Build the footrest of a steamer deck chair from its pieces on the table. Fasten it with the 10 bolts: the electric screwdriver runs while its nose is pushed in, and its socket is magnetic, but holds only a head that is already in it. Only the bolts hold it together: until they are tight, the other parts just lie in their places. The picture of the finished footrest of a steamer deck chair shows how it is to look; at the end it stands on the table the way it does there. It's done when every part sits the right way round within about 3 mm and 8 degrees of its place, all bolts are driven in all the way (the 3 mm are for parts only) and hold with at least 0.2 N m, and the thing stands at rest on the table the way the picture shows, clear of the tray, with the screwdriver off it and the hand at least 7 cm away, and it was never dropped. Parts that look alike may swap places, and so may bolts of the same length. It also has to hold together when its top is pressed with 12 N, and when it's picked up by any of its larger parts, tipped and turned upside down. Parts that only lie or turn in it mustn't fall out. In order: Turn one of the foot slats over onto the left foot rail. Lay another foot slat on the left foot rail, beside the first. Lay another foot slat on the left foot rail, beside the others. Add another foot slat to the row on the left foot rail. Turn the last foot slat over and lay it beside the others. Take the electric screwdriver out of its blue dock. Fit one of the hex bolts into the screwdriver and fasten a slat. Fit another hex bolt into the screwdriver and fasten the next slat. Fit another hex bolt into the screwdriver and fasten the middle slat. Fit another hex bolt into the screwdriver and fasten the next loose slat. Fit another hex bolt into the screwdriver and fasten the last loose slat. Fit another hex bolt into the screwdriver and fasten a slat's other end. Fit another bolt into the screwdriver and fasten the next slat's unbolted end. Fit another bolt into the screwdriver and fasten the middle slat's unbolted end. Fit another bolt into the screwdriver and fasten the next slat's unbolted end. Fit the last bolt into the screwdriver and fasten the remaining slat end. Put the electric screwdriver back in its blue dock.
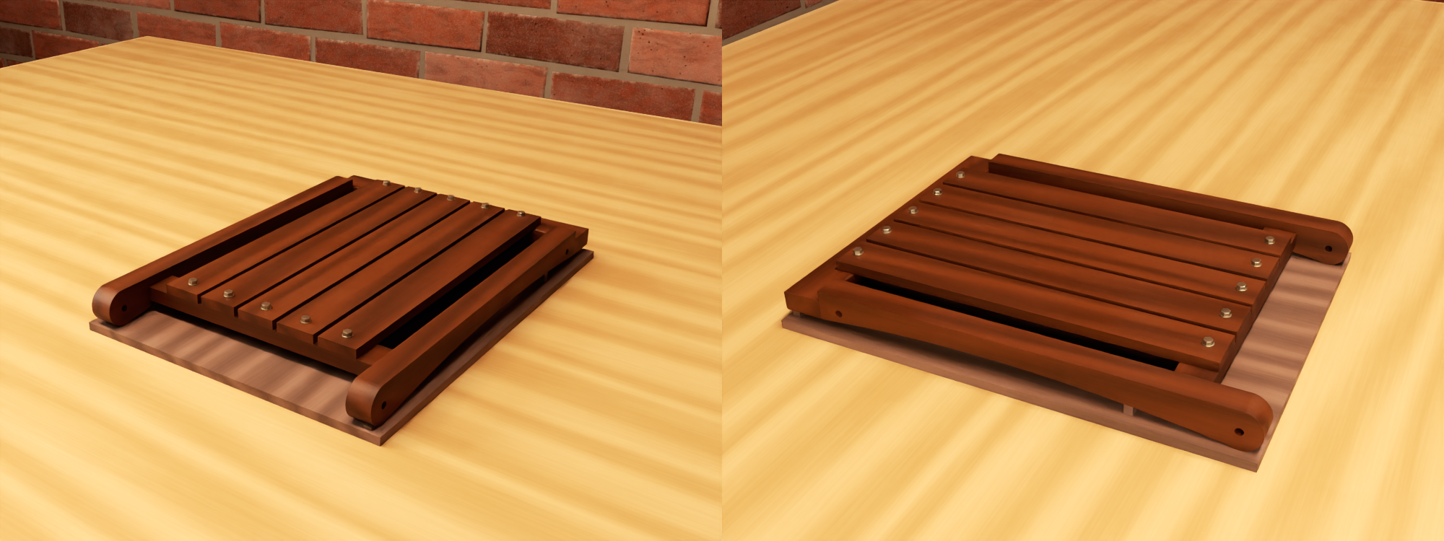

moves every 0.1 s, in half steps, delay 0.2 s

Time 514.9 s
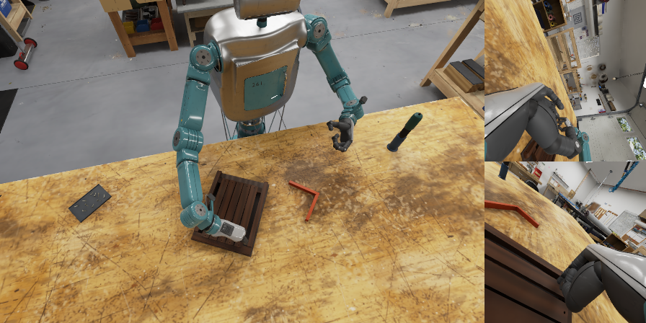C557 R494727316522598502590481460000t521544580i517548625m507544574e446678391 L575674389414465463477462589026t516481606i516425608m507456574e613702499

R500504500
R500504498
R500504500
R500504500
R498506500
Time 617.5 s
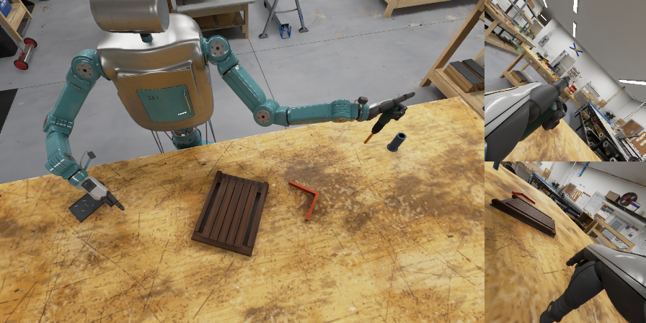C557 R371718350521598495572481433067t515490624i515600625m507544574e303690425 L638658395574500432432500426000t566405580i521467573m504469570e521684430

R425524514510546504500t500512495i500492498
R412528516510552504500t500511489i500491490
R406528519510554504500t500512484i501488482
R404528519510556504500t500510487i501490485e488502563
R404526519512556502500t501511493i501491492
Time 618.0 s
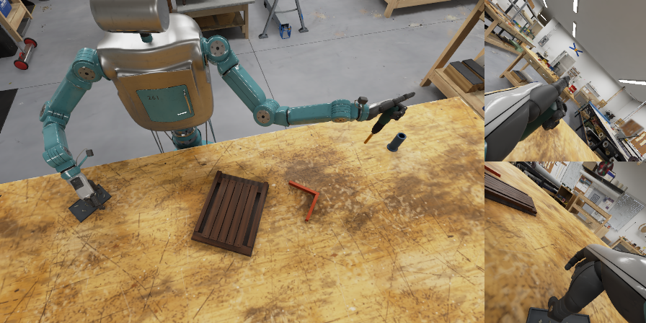C557 R350724354517599495539489408036t516512614i516581616m507544574e296687440 L638658395574500432432500426000t566405580i521467573m504469570e521684430

R403528521512554500500t501510497i501490498
R412528518510548500500t501511499i501489500
R426530516508540501500i502488500
R449530512506528501500t501505500i501495500
R468530509504516501500t501503500i501495500
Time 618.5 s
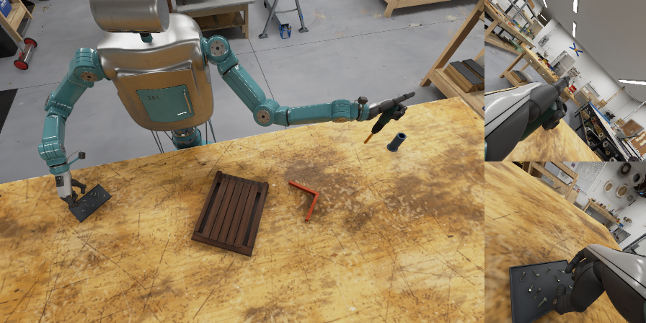C557 R327731359515599497494498400012t517528606i518565608m507544574e296689453 L638658395574500432432500426000t566405580i521467573m504469570e521684430

R483524503502508500500t500504500i500499500
R494516501t499497499i500496499m500500499
R500508500t500500499i501494498m500500497
Rt500502498i501493497
Rm500500497
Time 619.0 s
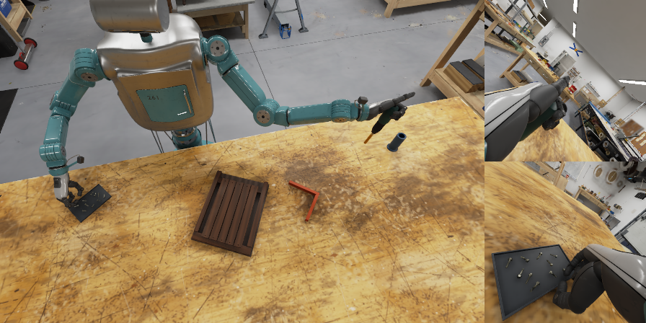C557 R322736360515599498486500401006t517530606i519558607m507544573e297691455 L638658395574500433433500426000t566405580i521467573m504469570e521684430

Rt500504499m500500497
Rt500501502i499505503m500500502
Rt500501502i499506503m500500502
hold
Rm499500502
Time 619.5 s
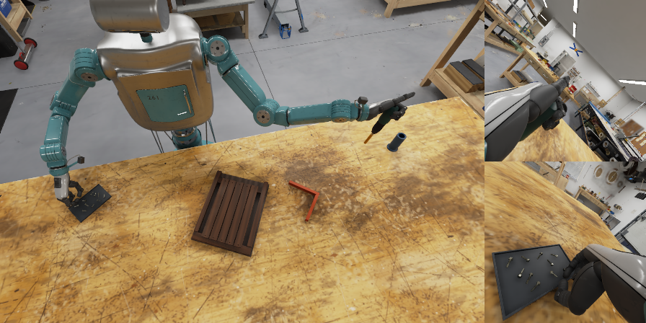C557 R322736360515599498486500401002t517534606i518558607m507544572e297691455 L638658395574500433433500426000t566405580i521467573m504469570e521684430

hold
Rm500500502
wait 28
R504502499
R509502497
R511502498
R511502498500498502500
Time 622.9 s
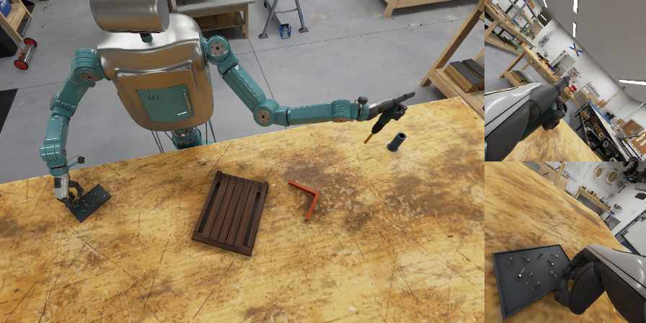C557 R323737360515599498486500401002t517534607i518560608m506544574e298691455 L638658395574500433433500426000t566405580i521467573m504469570e521684430

R511502498
R511502496
R509504497
R504508501
R500510502
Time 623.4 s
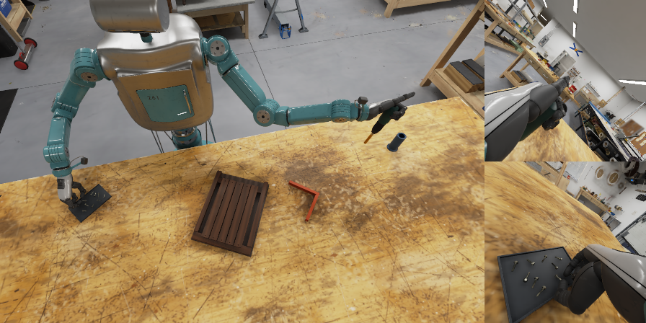C557 R326737359514599498487500401002t517534607i518560608m506544574e299693453 L638658395574500433433500426000t566405580i521467573m504469570e521684430

R500510502
R500506500
hold
hold
hold
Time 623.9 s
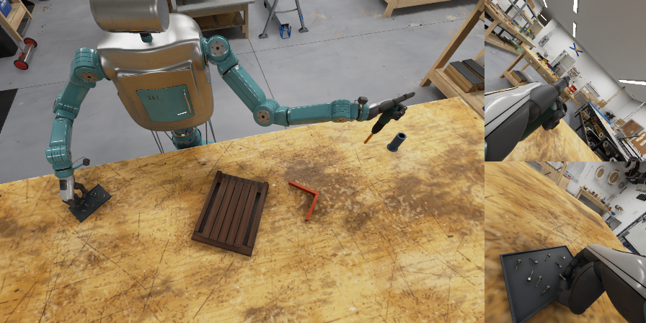C557 R326739359514599498487500401002t517534606i518560608m506544574e299693454 L638658395574500433433500426000t566405580i521467573m504469570e521684430

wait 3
R500502500
R500504500
Rt500502500i500498500
Rt500504500i500495500
hold
Ri501495500
Rt500502500i501495500
hold
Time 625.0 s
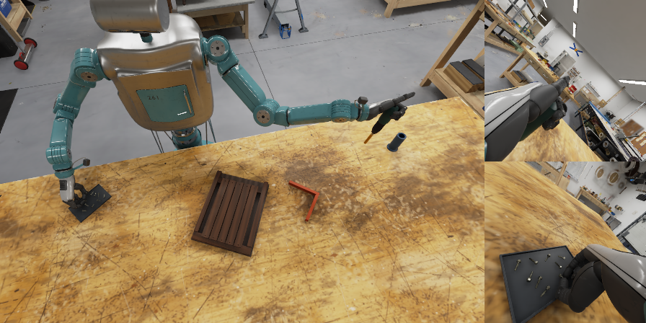C557 R326739359514599498487500401000t518538606i519555608m507544574e300693453 L638658395574500433433500426000t566405580i521467573m504469570e521684430

Rt500503500
Rt500500499i500499499
Rt500501498i500498498m500500497
hold
R498500500t500502499i500497499m500500497
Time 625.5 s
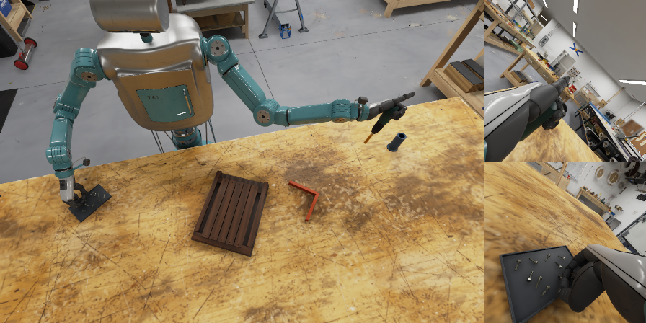C557 R326739359514599498487500401000t518539606i519552607m507544573e300693454 L638658395574500433433500426000t566405580i521467573m504469570e521684430

R498490500t500502500i500498500m500500497
R498482500t500501500m500500497
R500478500
R502482502
R500490502
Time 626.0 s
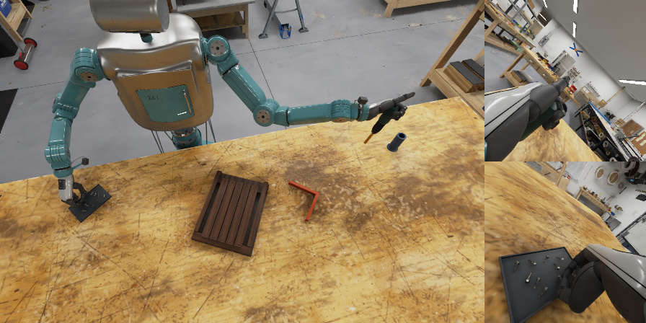C557 R326736359514599498487500401000t518539606i519551608m507544569e299692453 L638658395574500433433500426000t566405580i521467573m504469570e521684430

hold
Rm500500501
hold
hold
hold
hold
hold
hold
hold
hold
R500500500
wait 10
Rt500501500
hold
